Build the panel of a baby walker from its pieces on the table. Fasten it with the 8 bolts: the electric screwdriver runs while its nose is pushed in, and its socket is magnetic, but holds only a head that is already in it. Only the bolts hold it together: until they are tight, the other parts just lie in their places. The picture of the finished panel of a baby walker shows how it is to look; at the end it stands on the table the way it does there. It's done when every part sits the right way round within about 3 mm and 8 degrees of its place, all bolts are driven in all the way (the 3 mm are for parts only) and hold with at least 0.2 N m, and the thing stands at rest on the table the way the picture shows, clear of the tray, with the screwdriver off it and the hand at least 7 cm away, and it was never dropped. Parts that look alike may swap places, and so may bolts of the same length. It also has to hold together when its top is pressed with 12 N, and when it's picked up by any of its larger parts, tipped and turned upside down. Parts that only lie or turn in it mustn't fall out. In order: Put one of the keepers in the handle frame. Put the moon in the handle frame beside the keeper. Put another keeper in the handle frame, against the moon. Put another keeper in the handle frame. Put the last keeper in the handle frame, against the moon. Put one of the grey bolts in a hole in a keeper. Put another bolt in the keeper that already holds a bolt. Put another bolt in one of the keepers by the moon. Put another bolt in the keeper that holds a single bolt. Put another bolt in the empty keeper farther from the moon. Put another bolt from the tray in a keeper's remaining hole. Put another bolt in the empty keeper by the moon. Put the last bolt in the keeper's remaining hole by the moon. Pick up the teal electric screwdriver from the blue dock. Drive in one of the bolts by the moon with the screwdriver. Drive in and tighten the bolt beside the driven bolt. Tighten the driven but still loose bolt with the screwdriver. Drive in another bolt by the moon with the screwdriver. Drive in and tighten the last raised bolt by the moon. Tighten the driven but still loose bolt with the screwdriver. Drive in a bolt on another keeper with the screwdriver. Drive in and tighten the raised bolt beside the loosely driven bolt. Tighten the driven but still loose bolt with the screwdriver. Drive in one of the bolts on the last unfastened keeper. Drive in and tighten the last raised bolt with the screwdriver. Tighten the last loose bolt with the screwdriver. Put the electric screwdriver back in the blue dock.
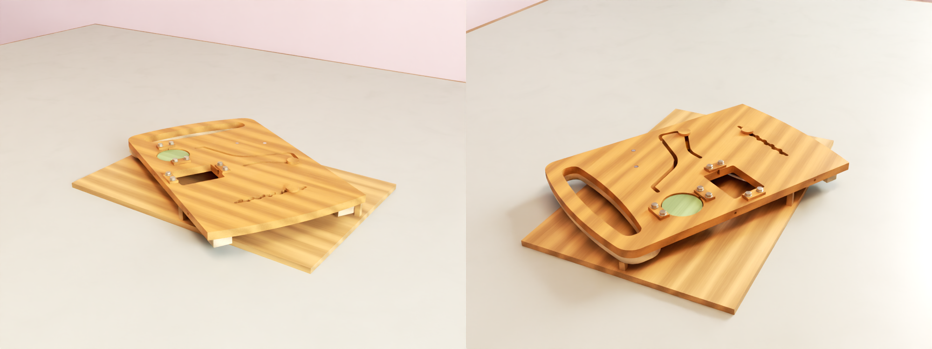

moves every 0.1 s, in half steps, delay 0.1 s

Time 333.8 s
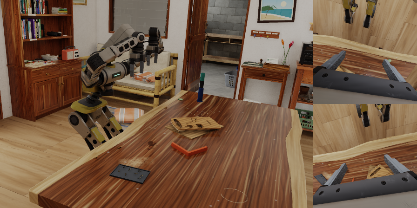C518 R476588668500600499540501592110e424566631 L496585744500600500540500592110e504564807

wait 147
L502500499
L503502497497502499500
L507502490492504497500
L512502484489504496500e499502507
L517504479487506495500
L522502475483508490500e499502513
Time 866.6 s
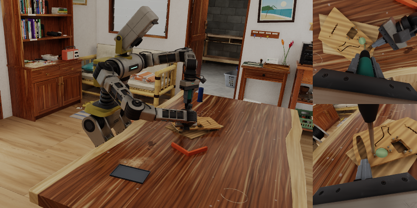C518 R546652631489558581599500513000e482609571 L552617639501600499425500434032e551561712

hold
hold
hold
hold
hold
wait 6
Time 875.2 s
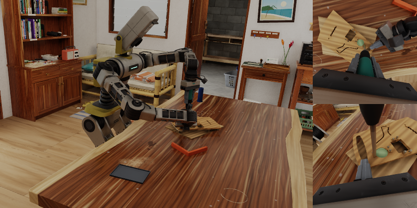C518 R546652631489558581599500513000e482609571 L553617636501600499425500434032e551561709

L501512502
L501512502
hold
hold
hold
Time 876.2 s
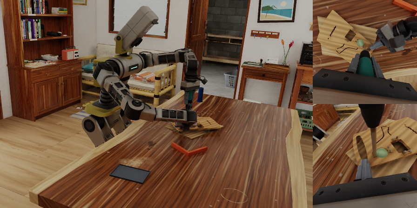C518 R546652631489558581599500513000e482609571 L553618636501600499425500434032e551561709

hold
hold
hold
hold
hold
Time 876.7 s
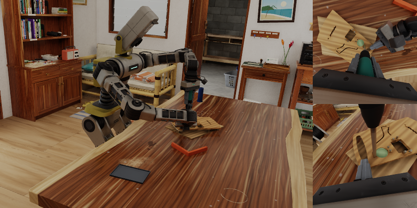C518 R546652631489558581599500513000e482609571 L553618636501600499425500434032e551561709

hold
hold
hold
hold
hold
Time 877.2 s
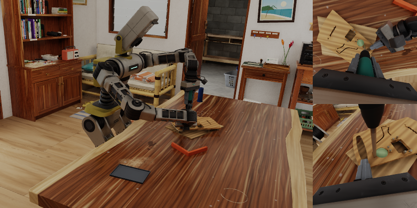C518 R546652631489558581599500513000e482609571 L553618636501600499425500434032e551562709

hold
hold
hold
L502510499
hold
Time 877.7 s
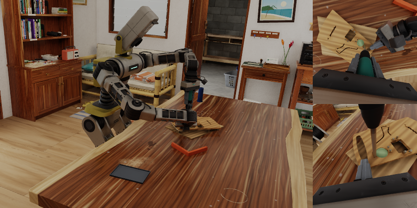C518 R546652631489558581599500513000e482609571 L553618636501600499425500434032e551562709

L500512500
hold
hold
hold
hold
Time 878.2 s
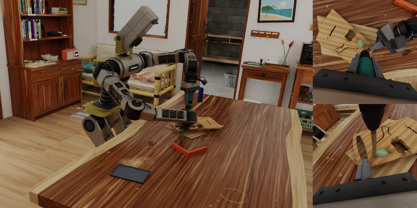C518 R546652631489558581599500513000e482609571 L553619636501600499426500433032e551562709

hold
hold
hold
hold
hold
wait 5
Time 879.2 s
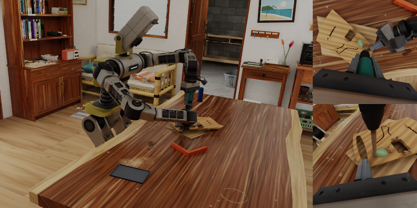C518 R546652631489558581599500513000e482609571 L553619636501600499425500434032e551562709

hold
hold
hold
hold
hold
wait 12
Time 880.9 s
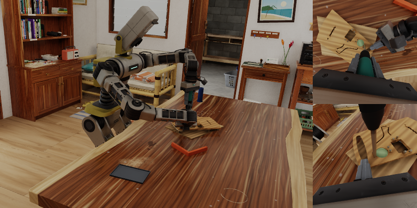C518 R546652631489558581599500513000e482609571 L553619636501600499425500434032e551562709

hold
hold
hold
hold
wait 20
L500504500
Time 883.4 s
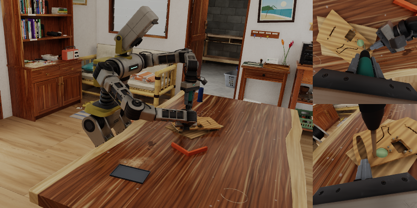C518 R546652631489558581599500513000e482609571 L553619636501600499425500434032e551562709

L501498502
L500492500
L500490500
L498488501
L497484503
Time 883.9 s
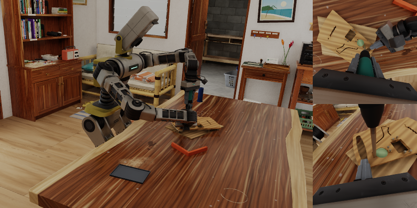C518 R546652631489558581599500513000e482609571 L553618636501600499425500434032e551561709

L498486510
L498494516
L498500516
L498504510
L500508504
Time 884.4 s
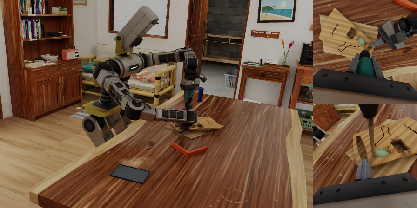C518 R546652631489558581599500513000e482609571 L552616639500600499425500434032e551560711

L499510503
L501508502
L500506500
L500504500
hold
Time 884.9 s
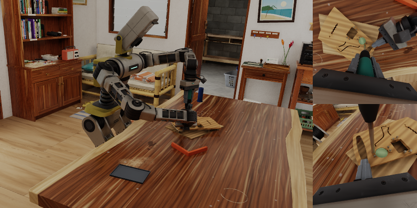C518 R546652631489558581599500513000e482609571 L552617639501600499425500434032e551561712

L501506502
hold
L500506500
L500506500
hold
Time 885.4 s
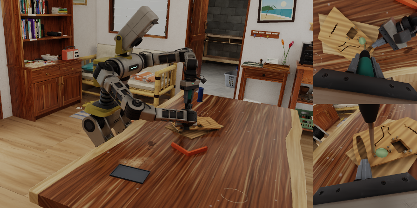C518 R546652631489558581599500513000e482609571 L552618639501600499425500434032e551561712

L500508500
hold
hold
hold
hold
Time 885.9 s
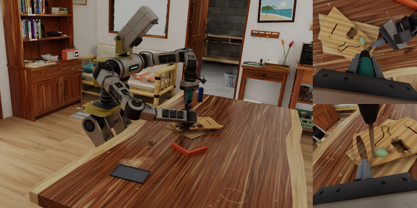C518 R546652631489558581599500513000e482609571 L552618639501600499425500434032e551561712

hold
hold
hold
hold
hold
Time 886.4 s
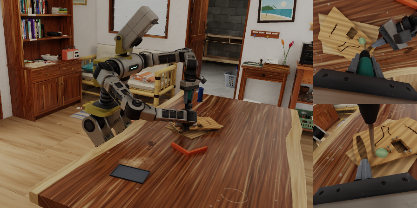C518 R546652631489558581599500513000e482609571 L552618639501600499425500434032e551562712

hold
hold
hold
hold
hold
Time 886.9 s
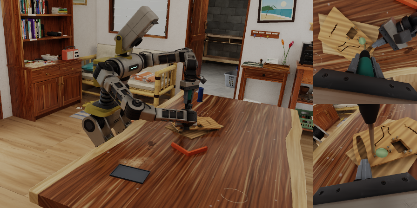C518 R546652631489558581599500513000e482609571 L552618639501600499425500434032e551562712

L500510500
L498514501
hold
L500512500
hold
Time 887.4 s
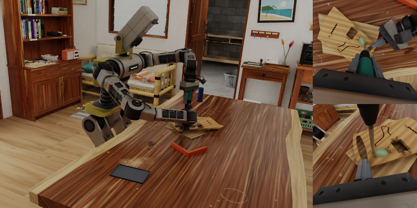C518 R546652631489558581599500513000e482609571 L552619639501600499425500434032e551562712

hold
hold
hold
hold
hold
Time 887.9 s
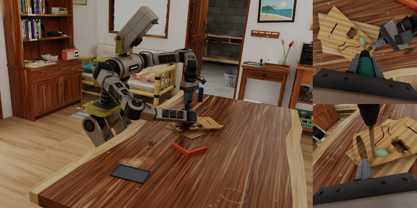C518 R546652631489558581599500513000e482609571 L552619639501600499426500433032e551562712

hold
hold
hold
hold
hold
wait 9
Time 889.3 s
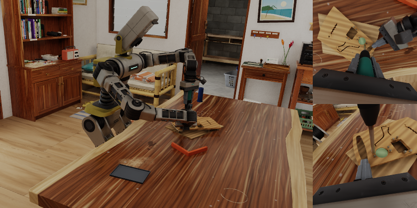C518 R546652631489558581599500513000e482609571 L552619639501600499425500434032e551562712

hold
hold
hold
hold
hold
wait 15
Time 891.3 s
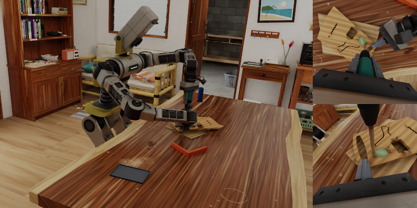C518 R546652631489558581599500513000e482609571 L552619639501600499425500434032e551562712

hold
hold
hold
hold
hold
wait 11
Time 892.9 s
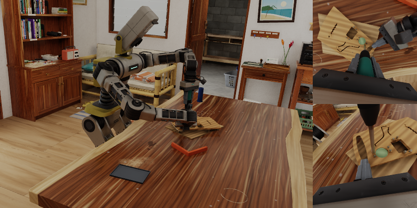C518 R546652631489558581599500513000e482609571 L552619639501600499425500434032e551562712

hold
hold
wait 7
L499504503
L499496503
L501492502
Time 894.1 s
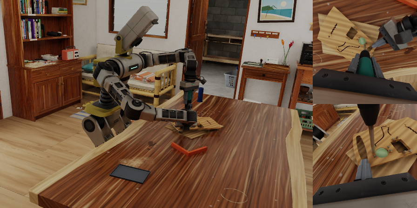C518 R546652631489558581599500513000e482609571 L552618639501600499425500434032e551562712

L502490504
L507484506
L513480510
L531486515
L545492522
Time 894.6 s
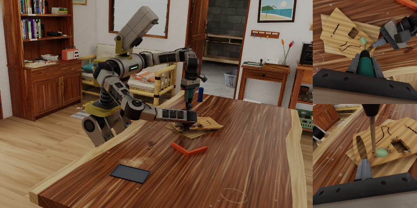C518 R546652631489558581599500513000e482609571 L554615641500600499425500434032e551561713

L539496520
L523498512
L511500504
hold
hold
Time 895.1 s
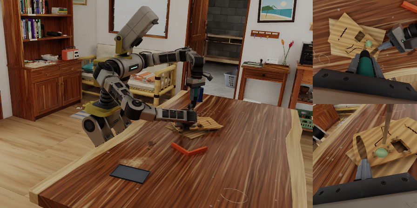C518 R546652631489558581599500513000e482609571 L561615645500600500425500434032e552561716

hold
hold
hold
hold
hold
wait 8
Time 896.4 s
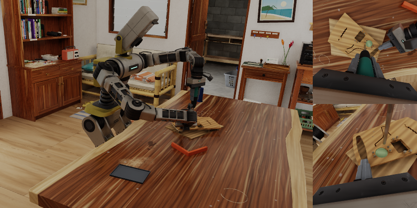C518 R546652631489558581599500513000e482609571 L562615645500600499425500434032e552561716

hold
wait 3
L502498499
L507500495
L511502491
L510504489
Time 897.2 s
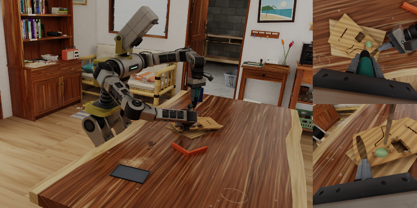C518 R546652631489558581599500513000e482609571 L562615644500600499425500434032e552561716

L508506492
L505506496
L502504499
L500506500
L500506500
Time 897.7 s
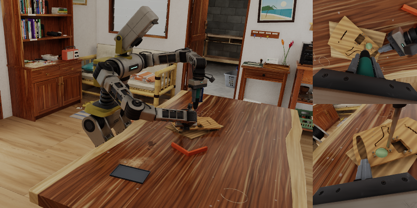C518 R546652631489558581599500513000e482609571 L564616643501600500425500434032e552562714

L504506500
L506506499
L507508501
L505510502
L503510501
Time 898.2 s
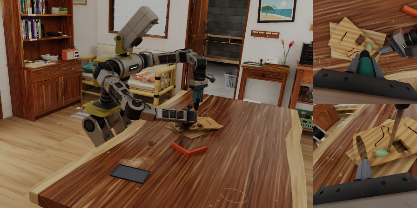C518 R546652631489558581599500513000e482609571 L565617643501600499425500434032e552562714

L502510499
hold
L497508499
L495502498
L493498499
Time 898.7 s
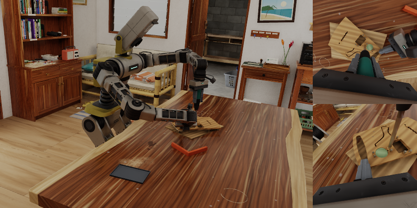C518 R546652631489558581599500513000e482609571 L566617643501600500425501434032e552563714

L493498499
hold
L497500499
L501500502
L501502502
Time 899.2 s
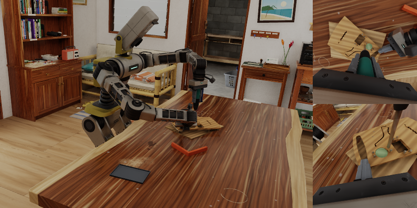C518 R546652631489558581599500513000e482609571 L564617642500600499425500434032e552562714

L500504500e498494501
hold
hold
hold
hold
hold
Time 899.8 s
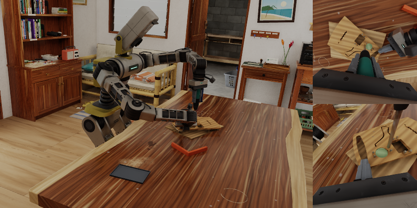C518 R546652631489558581599500513000e482609571 L564617642501600499425500434032e551562714

hold
L501508502
L501512502
L503514501
L502514499
L500514500
hold
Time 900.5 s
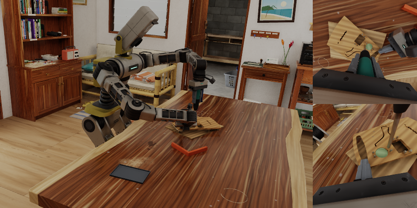C518 R546652631489558581599500513000e482609571 L565618642500600499425500434032e552562714

hold
hold
hold
hold
hold
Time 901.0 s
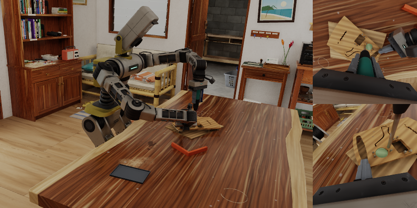C518 R546652631489558581599500513000e482609571 L564618642501600499425500434032e552562714

hold
hold
hold
hold
hold
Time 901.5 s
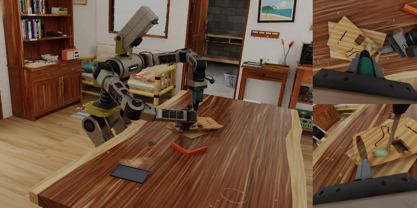C518 R546652631489558581599500513000e482609571 L564618642501600499425500434032e552562714

L503508501
L503504501
L501502502
L501500502
hold
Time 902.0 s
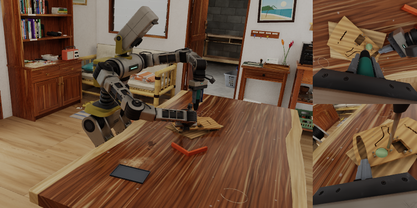C518 R546652631489558581599500513000e482609571 L565618642500600499425500434032e552562714

hold
hold
hold
hold
hold
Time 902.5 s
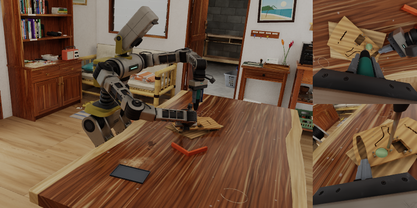C518 R546652631489558581599500513000e482609571 L565617643500600499425500434032e552562714

hold
hold
hold
hold
hold
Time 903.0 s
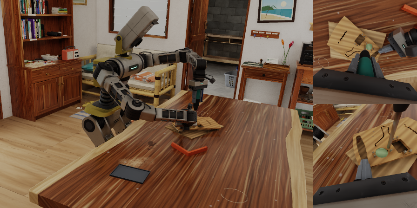C518 R546652631489558581599500513000e482609571 L565617643500600499425500434032e551562714

hold
hold
hold
hold
hold
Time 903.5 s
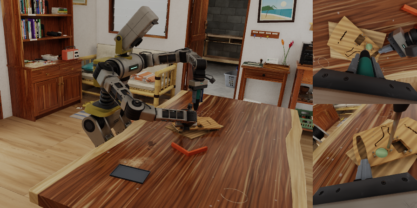C518 R546652631489558581599500513000e482609571 L565617643500600499425500434032e551562714

hold
hold
hold
hold
hold
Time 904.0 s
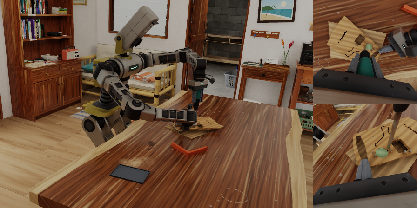C518 R546652631489558581599500513000e482609571 L565617643500600499425500434032e551562714

hold
hold
hold
hold
hold
